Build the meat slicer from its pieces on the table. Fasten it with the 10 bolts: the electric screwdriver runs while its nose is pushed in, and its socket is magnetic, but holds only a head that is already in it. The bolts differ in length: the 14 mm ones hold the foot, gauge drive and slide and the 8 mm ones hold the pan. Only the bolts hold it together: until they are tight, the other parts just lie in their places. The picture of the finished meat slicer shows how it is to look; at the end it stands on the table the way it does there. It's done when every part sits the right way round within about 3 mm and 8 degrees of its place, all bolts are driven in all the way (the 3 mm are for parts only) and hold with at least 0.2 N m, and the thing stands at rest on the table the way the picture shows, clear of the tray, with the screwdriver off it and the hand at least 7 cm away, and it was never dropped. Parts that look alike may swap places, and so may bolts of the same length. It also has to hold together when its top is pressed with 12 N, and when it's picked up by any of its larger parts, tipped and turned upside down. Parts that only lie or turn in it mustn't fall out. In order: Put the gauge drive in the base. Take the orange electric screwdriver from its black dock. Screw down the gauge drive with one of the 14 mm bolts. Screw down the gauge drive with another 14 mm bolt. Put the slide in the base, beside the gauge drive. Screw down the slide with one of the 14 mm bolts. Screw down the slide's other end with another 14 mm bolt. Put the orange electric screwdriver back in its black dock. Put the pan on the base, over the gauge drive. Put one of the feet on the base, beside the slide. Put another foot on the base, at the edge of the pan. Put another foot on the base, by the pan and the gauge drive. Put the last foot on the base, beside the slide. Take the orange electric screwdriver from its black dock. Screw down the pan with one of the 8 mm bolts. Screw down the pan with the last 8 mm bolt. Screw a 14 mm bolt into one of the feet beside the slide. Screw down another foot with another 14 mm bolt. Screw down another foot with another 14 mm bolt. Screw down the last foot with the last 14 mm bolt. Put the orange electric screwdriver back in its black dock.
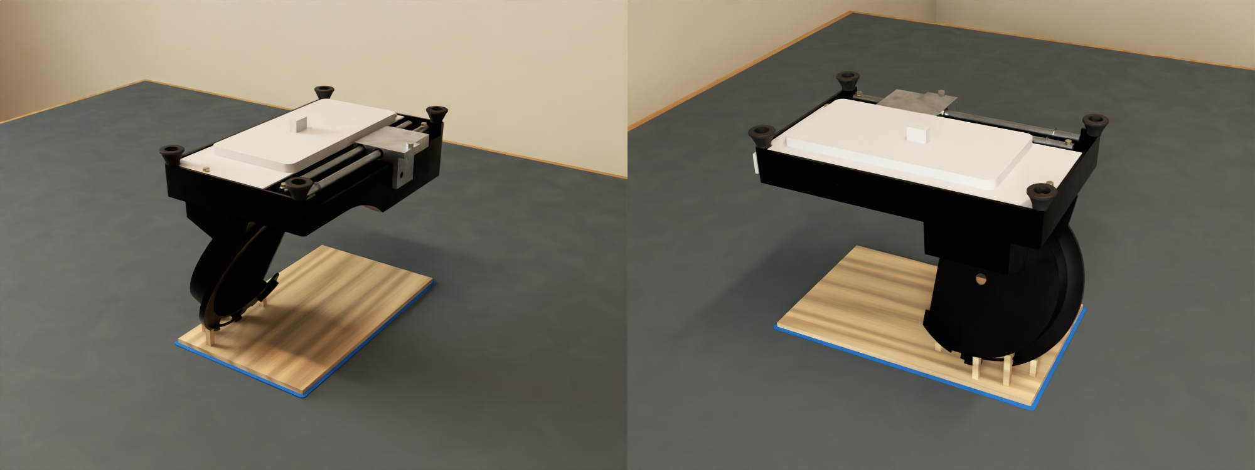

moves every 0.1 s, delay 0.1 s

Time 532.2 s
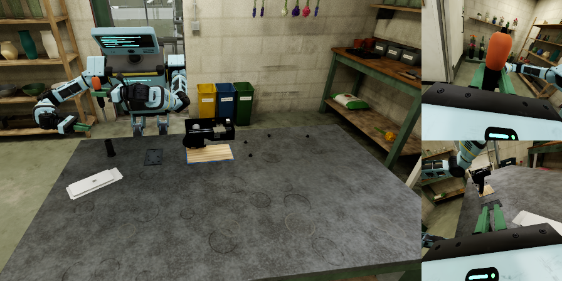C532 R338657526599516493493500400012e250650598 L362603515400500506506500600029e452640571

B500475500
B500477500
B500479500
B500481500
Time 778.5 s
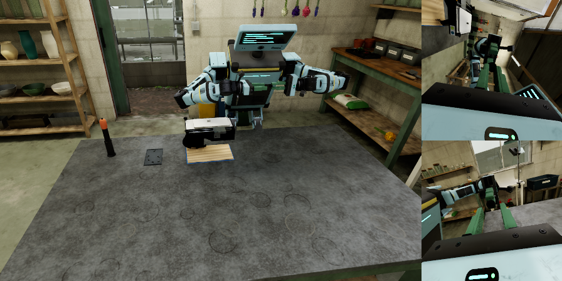C532 R571617571599500512512500401037e455648600 L579617572401500488500400500014e698627621

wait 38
R501500500500500499500
R503500501
R505500502500500499500
R509499502500501499500
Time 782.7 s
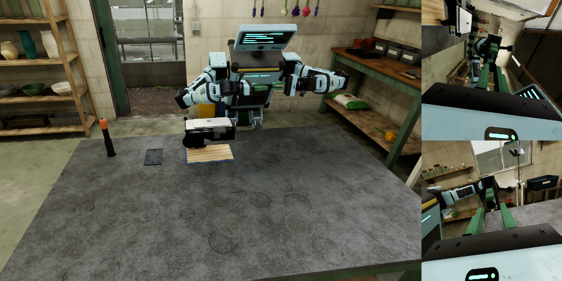C532 R572617571599499512512500401037e456649599 L579617572401500488500400500014e698627621

R512500502501501498500
R512499502
R509500502
R506500501
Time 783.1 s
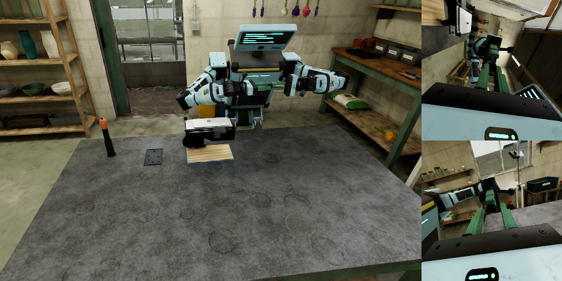C532 R577617572599497511511501401037e459649597 L579617572401500488500400500014e698627621

R504500500
hold
hold
R500500500
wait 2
R500500500500500500494
hold
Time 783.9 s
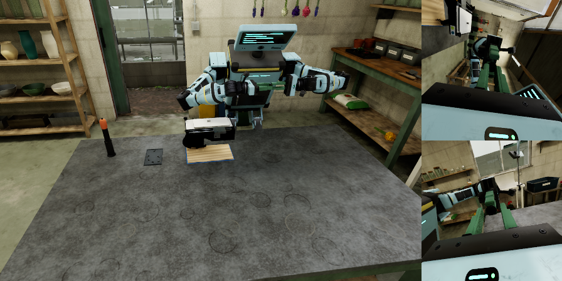C532 R578617572599497511511501401037e460649597 L579617572401500488500400500014e698627621

hold
R500500500500500500494
hold
R500500500500500500494
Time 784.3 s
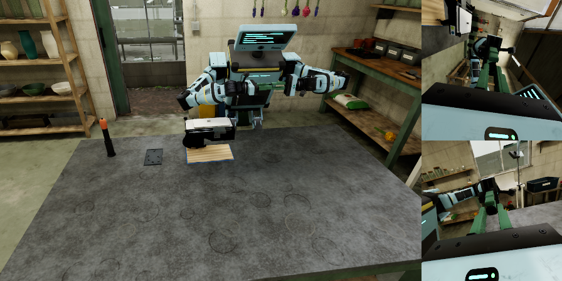C532 R578617572599497511511501401025e460649597 L579617572401500488500400500014e698627621

hold
R500500500500500500494
hold
R500500500500500500494
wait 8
L500500500500501500514
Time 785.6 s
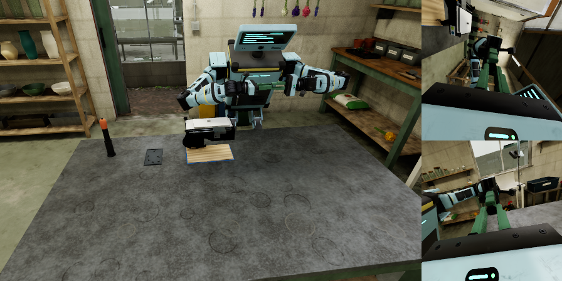C532 R578617572599497511511501401022e460649597 L579617572401500488500400500014e698627621

L500500499500501500508
L500500499500500500506
L501500500
L502500500
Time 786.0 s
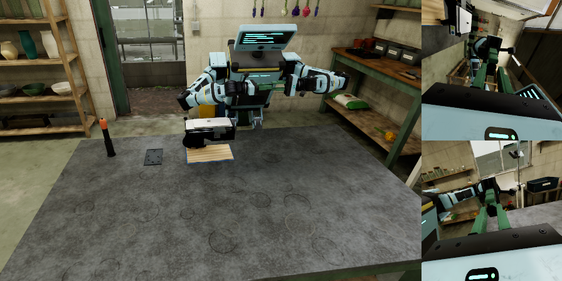C532 R578617572599497511511501401022e460649597 L579617572401500489500400500027e698627620

L505500500
L509500501
L510500502
R500500500 L509500502
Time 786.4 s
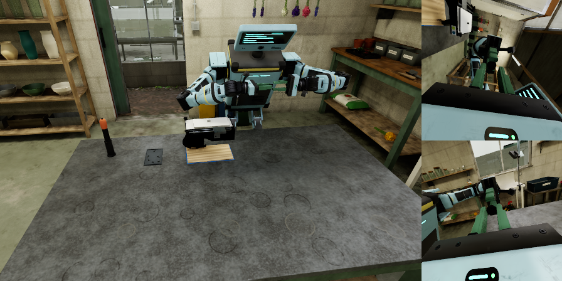C532 R578617572599497511511501401022e460649597 L582617572401500489500400500027e699627622

L505500501
hold
hold
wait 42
R497502497499500502500
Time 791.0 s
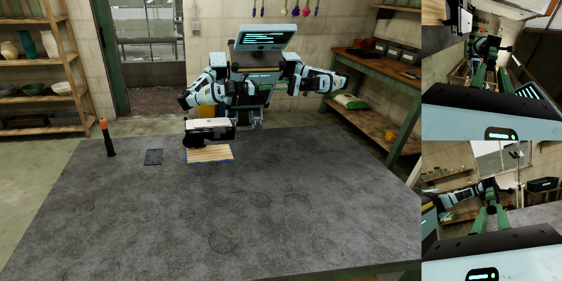C532 R578617572599497511511501401022e460649597 L584617573401500489500400500027e700628624

R494505493498500506500
R489509487496500513500e492478499
R483514482495500519500
R476519476494500524500
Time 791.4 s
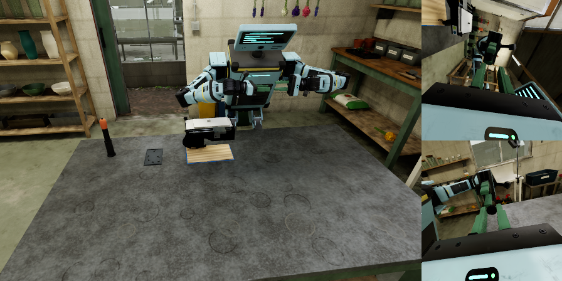C532 R575620568599512511511498401022e458644597 L584617573401500489500400500027e700628624

R471523472493499528500
R468522470492499530500
R467522470492498531500
R467521470492498531500
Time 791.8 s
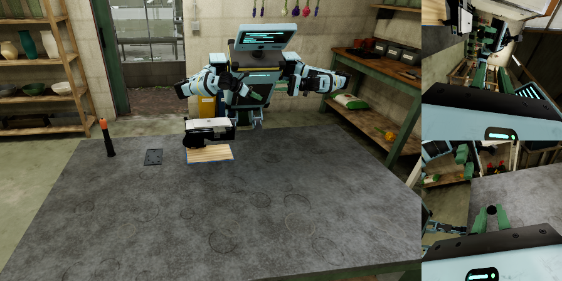C532 R561630556585552509515493401022e457631595 L584617573401500489500400500027e700627624

R467520470493498531500e514469490
R466520470493497531500
R466520470493496531500
R466519469493496531500
